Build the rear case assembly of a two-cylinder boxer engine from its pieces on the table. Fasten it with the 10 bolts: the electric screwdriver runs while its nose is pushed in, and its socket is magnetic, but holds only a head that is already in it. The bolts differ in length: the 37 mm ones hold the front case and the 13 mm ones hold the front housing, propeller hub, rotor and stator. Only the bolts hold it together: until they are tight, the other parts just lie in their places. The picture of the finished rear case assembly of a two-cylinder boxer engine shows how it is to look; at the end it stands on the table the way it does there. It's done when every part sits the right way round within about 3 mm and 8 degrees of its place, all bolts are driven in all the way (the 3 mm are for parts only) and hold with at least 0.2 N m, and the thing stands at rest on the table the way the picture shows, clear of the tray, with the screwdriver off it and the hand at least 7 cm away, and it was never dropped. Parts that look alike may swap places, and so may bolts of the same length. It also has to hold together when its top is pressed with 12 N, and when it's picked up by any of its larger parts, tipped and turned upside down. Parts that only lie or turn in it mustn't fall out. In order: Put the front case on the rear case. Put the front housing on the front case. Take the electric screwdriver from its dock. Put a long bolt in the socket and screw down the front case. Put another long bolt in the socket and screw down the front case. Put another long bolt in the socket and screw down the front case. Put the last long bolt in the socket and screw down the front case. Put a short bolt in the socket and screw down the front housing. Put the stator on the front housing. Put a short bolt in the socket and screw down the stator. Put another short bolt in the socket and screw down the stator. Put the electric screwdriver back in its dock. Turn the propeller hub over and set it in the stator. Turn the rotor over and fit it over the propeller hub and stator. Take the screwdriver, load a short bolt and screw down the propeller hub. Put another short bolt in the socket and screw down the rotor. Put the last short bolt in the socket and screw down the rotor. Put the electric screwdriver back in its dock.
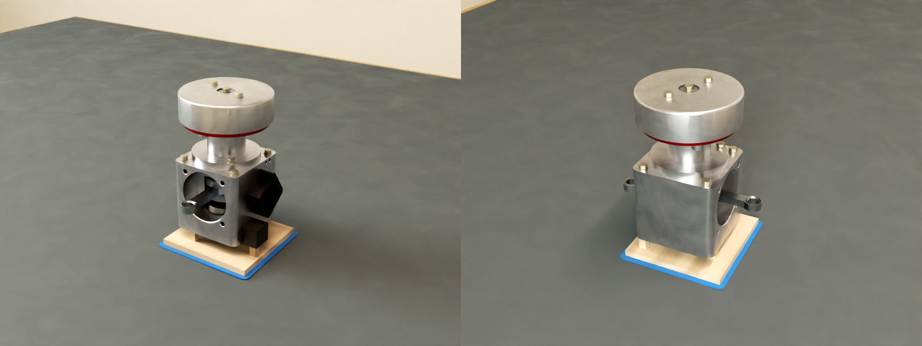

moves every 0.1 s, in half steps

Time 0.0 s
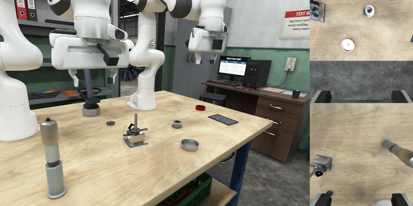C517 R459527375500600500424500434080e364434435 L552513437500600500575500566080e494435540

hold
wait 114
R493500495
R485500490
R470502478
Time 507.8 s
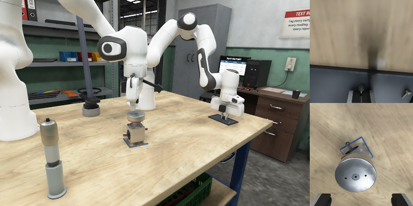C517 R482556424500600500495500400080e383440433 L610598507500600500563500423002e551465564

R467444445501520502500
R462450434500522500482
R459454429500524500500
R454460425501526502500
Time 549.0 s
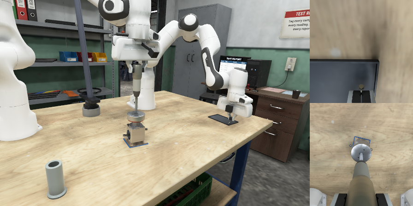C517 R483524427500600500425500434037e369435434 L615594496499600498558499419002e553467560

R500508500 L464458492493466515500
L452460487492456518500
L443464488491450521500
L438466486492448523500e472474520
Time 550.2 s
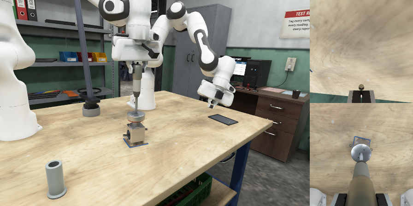C517 R484524426500600501425500434037e370436433 L580575488466589471593537505002e536451567

L433480482507456537500
L434480484507456537500
L434484484508456539500
L431484483509458541500e489496513
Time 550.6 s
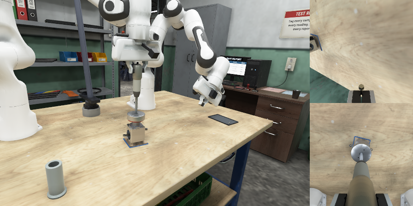C517 R484524426500600501425500434037e370436433 L564571483454579460569560540002e531448567

L430484481510460543500
L431484483511462542500
L431484483514464542500
L433486482515466544500
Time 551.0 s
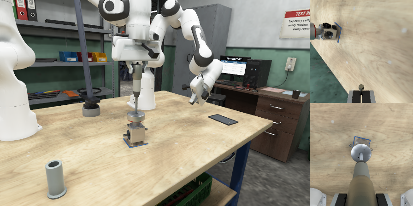C517 R484524426500600501425500434037e370436433 L549567480444567452533572561002e529446569

L432486480515468544500
L432486480516470546500
L432486480516470546500
L432486480517472548500
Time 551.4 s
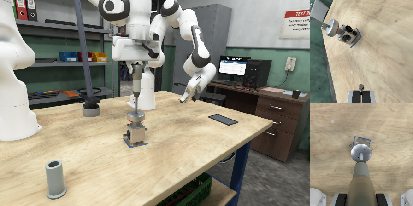C517 R484524426500600501425500434037e370436433 L535564475436553445493568573002e529447570

L431488478520474548500
L431488478521478548500
L433488477521480548500
L433486477521480550500
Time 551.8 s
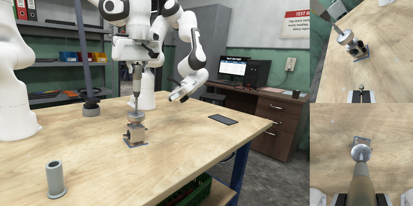C517 R484524426500600501425500434037e370436433 L520562471430539440459546578002e531448569

L436486478521482550500
L438488479521486548500
R500508500 L439490476521488546500
L449492478518490538500
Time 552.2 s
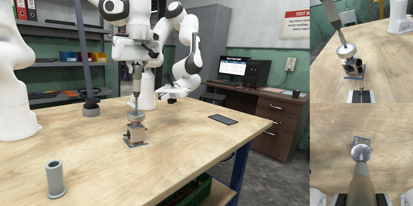C517 R484524426500600501425500434037e370436433 L507559466426523436438514577002e538452568

L460494481513494527500
L473498485507496517500
L484500491
L493500495501500502500
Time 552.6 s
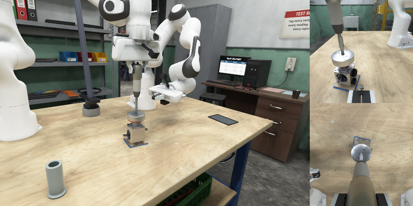C517 R484524427499600500425500434037e370436433 L500558463426516435434500575002e542456566

hold
hold
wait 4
R500504500
R500496500
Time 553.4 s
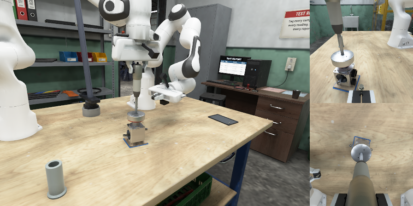C517 R484524427499600500425500434037e370436433 L500558462426516435434500575002e542456566

R498484501
R500470504
R501452515 L499500498
R507450533 L495500496
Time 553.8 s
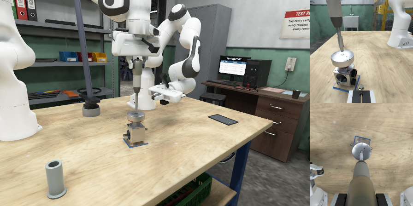C517 R484518428500600500424500434037e368435434 L500558462426516435434500575002e542456566

R509458554 L491498491
R513468573 L483498486e513512495
R514478579 L476500481
R515486574 L470500475
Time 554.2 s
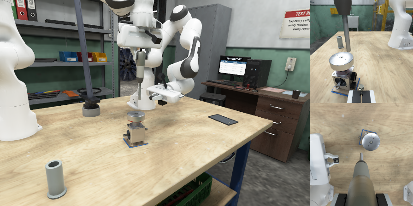C517 R486512442500600500424500434037e368435436 L497558460426516435434500575002e545458564

R514490559 L469500473
R510492543 L476500477
R505494522 L481500483
R503496510 L486500487
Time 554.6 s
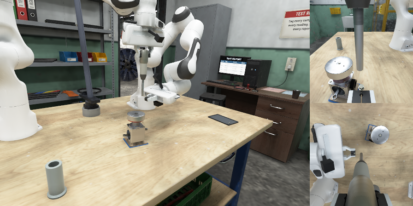C517 R488510451500600500425500434037e371436437 L491558455426516435434500575002e548461560

L492500493
R500498500 L496500497
hold
hold
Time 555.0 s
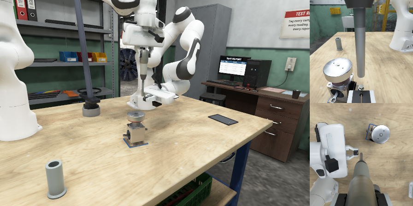C517 R488510451500600500425500434037e371436437 L490558454426516435434500575002e549461559

hold
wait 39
L500500500500500500507
L499500498
L495500496
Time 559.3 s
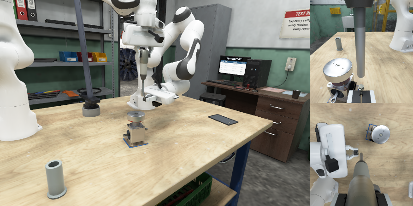C517 R488510451500600500425500434037e371436437 L490558453426516435434500575002e549462558

L491498491
L490498490
L491498491
L493498495
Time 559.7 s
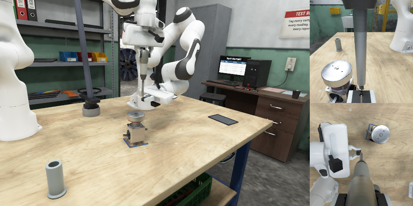C517 R488510451500600500425500434037e371436437 L488558452426516435434500575002e550462557

L496496497
L499494498
L502494499
hold
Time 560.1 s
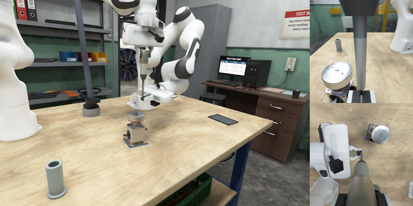C517 R488510451500600500425500434037e371436437 L488557451426516435434500575002e550462557

L502496499
hold
hold
L499498503
hold
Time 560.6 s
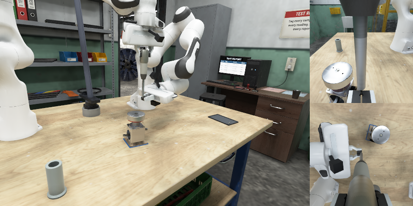C517 R488510451500600500425500434037e371436437 L488557451426516435434500575002e549462557

L498498501
L499498498
L499498498
L499496498
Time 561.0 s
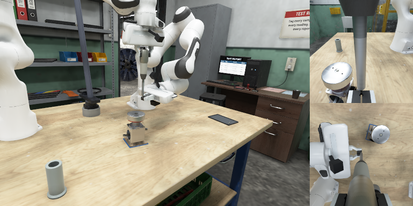C517 R488510451500600500425500434037e371436437 L488557451426516435434500575002e549462557

L500492500
L500488500
L500486500
L500488500
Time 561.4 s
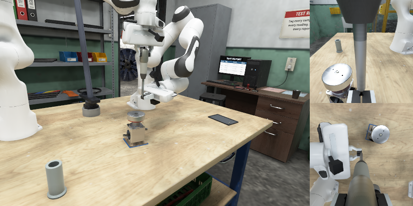C517 R488509451500600500425500434037e371436437 L488555451426517435434500575003e548460558

L500492500498500501507
L500494500
L500496500
L500502500
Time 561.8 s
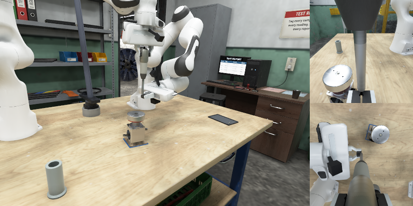C517 R488509451500600500425500434037e371436437 L488554451426516435434500575003e548460559

L497506499
hold
L500500500
hold
hold
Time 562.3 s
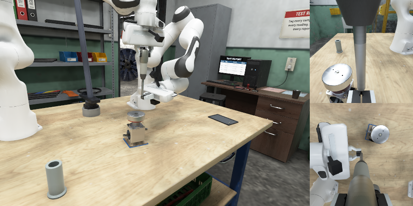C517 R488510451499600500425499434037e371436437 L488555451426516435434500575002e549461558

hold
hold
L500500500500500500514
L500500500500500500512
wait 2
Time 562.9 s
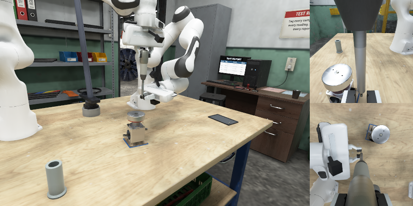C517 R488510451500600500425500434037e371436437 L488555451426516435434500575014e549461558

L500502500
L503502501
L505502504
R500496500 L510502510
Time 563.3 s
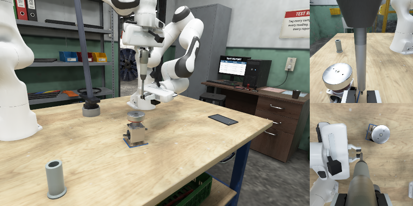C517 R488510451500600500425500434037e371436437 L488556452426516435434500575014e549461558

L515502515
L517504514
L513504511
L507502508
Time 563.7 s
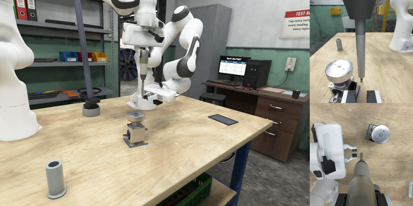C517 R488510451500600500425500434037e371436437 L491556455426516435434500575014e547460561

hold
hold
hold
hold
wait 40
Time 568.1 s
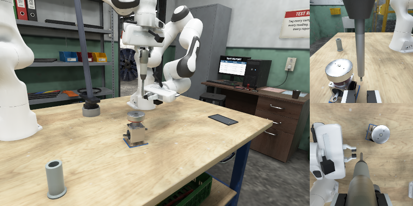C517 R488510451500600500425500434037e371436437 L492556455426516435434500575014e547459561

R498498496 L503500501
R497500490 L506500503498500496500
R496502480 L516502509496502489500
R496506468 L527504515492504482500
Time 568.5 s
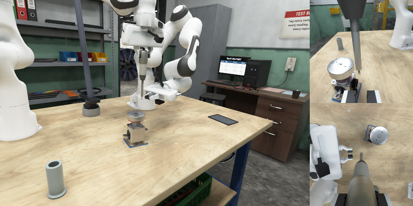C517 R488511448500600500425500434037e370436437 L494557456426519435435505576014e546458562

R493506454 L539506517486508471500
R491506441 L550510520482510462500
R489506435 L561512524480512456500
R489510435 L564512524479516452500
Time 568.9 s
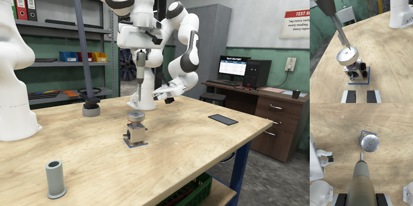C517 R486513436500600500425500434037e368435435 L505559461428531438447533578014e539453566

R490512437 L565512523479518452500
R492512440 L565512523479520452500
R493514449 L564510524481520453500
R496514463 L564510522481522453500
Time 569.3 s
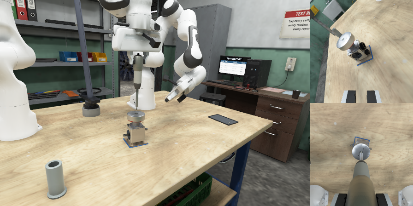C517 R484516424500600500425500434037e368435434 L519561466433546442475559577014e532448567

R496514477 L565510519481524453500
R499512489 L567510518482526455500
R500506496 L565510519483528457500
R502502499 L567510518483530457500
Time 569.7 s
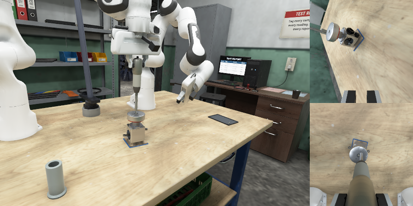C517 R484518422500600500425500434037e368435433 L533563470439560448513572568014e528446567

L567512518486530458500
L567512518487532459500
L565512519487534459500
L567512518489536458500
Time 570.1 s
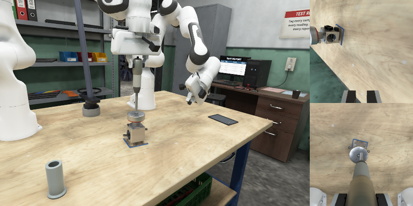C517 R484519422500600500425500434037e369435433 L547566474448572455550569552014e527445566

L566512516490536460500
L566512516491538464500
L567514518491540464500
L566514516494542464500
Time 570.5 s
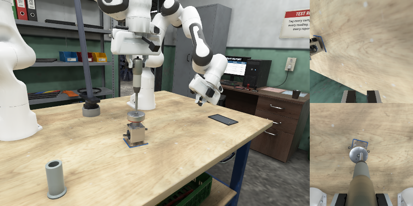C517 R484519422500600500425500434037e369435433 L562568478457583464580554528014e529445564

L566516516495542466500
L566516516495542466500
L567518518498544467500
L565520515499544469500
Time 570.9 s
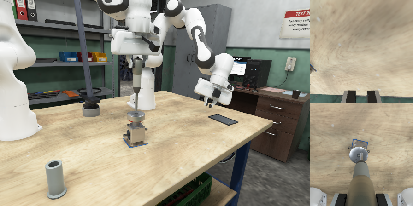C517 R484519422500600500425500434037e369435433 L576572481468591473595532497014e533448562

L564520513500546470500
L565522515502546470500
L565522515502548471500
L563524516504548475500
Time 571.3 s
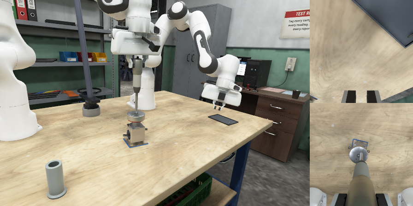C517 R484519422500600500425500434037e369435433 L590577485480596483592513464014e538452560

L561526515507548476500
L561528515507548476500
L558532514508548477500
L553536514509546479500
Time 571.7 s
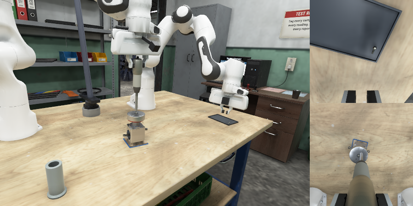C517 R484519422500600500425500434037e369435433 L602583488492599494574502433014e545457557

L542536511509540484500
L533532510508530486500
L521526505506520490500
L510518501
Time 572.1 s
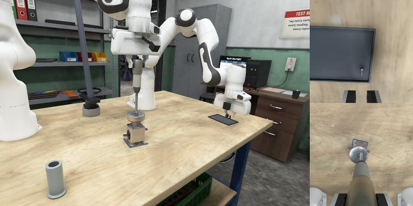C517 R484519422500600500425500434037e369435433 L609589490500600500559500419014e549462555

L503512501502502499500
hold
hold
hold
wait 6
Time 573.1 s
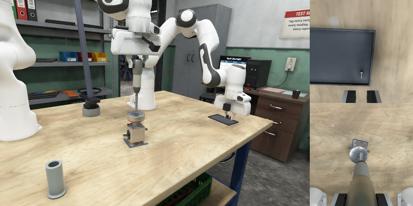C517 R484519422500600500425500434037e369435433 L609590490500600500559500419014e550462554

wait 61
R500504500
R499510503
R499510503
R500504500
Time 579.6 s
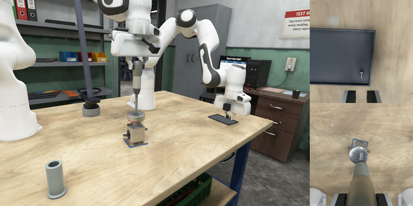C517 R484520422500600500425500434037e369435433 L609590490500600500559500419014e550462554

hold
hold
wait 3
R500502500 L502502499500500500496
R500498500 L503508501
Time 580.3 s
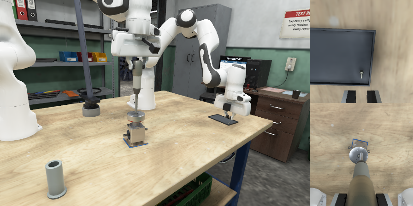C517 R484520422500600500425500434037e369435433 L609590490500600500559500419014e550463554

R501494502 L503516501500498500500e510512506
R501490502 L504522503
R500488500 L505524504500498500500
R500490500 L504522503500498500500
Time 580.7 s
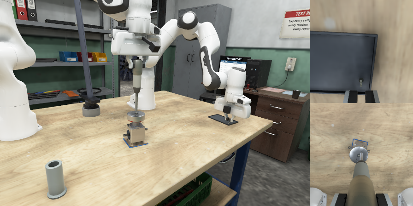C517 R484519422500600500425500434037e369435433 L610594490500600500560500420010e553466555

L503516501
L500510500
L497504504
L496500505
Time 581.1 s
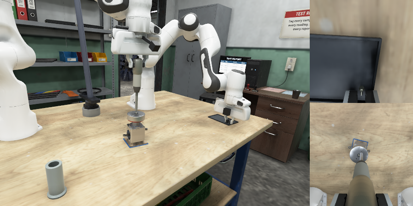C517 R484518422500600500425500434037e369435433 L610597490500600500560500420011e554467554

L495500507
L495500507
L495500507
hold
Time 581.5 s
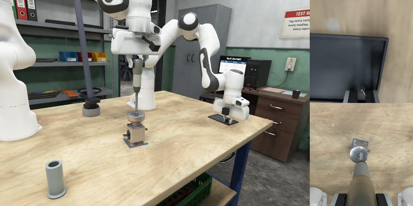C517 R484518422500600500425500434037e369435433 L609597492500600500560500420010e553466555

hold
hold
hold
hold
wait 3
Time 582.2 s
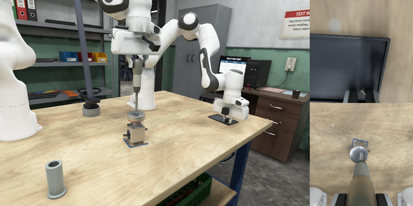C517 R484518422500600500425500434037e369435433 L609597492500600500560500420010e553466555

hold
hold
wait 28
R501504497
R501512497
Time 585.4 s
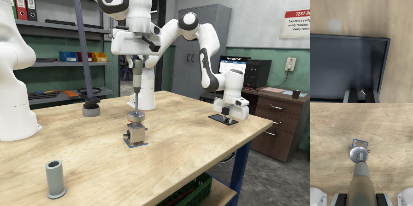C517 R484519422500600500425500434037e369435433 L609597492500600500560500420010e553466555

R501512497
R500504500
hold
hold
R500498500
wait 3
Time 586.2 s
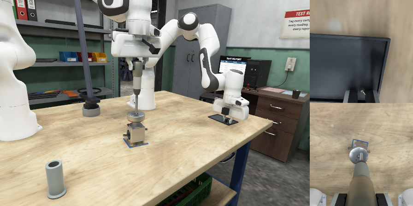C517 R484520422500600500425500434037e369435433 L609597492500600500560500420010e553466555

R500502500 L500496500
R499504503 L500490500500496500500
R499506503 L499486498499490498500
R500506500 L498484496500482500504
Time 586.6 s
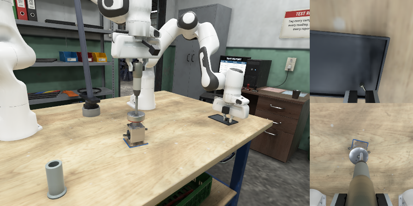C517 R484522422500600500425500434037e370435433 L608595492500600500564500423010e552465555

R500506500 L500480496500474500500
R500506500 L499478494500468500500
R500510500 L499482494500466500500
R500512500 L499488494500470500500
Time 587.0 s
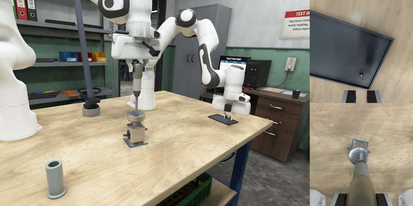C517 R484522422499600500425500434037e370436433 L608591491500600500580500440014e550462553

R500512500 L500494496500478500500
L500496496500488500500
R498510501
L500500500500498500500
